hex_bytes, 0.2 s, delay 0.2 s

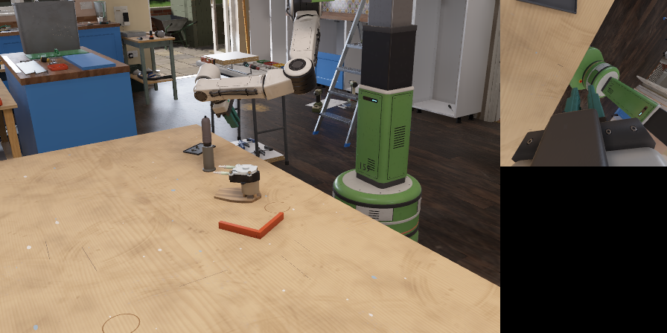R -78 515 1820, 36 85 39, 20 -47 86, 18. Base. Camera 645, -1 36 93, 100 4 0

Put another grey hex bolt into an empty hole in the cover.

A3384E85482C77F5B0CFA800800800
